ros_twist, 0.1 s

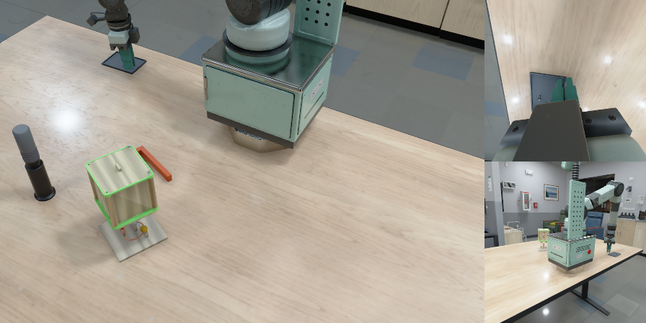R -26 -465 37, -2 6 -100, 93 37 0, 6. Camera 950 440 893, -63 -34 -70, -48 88 1

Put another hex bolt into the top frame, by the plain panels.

twist: {linear: {x: 0.190, y: 0.146, z: 0.063}, angular: {x: 0.21, y: 0.07, z: 0.63}}
gripper: {position: 0.000}
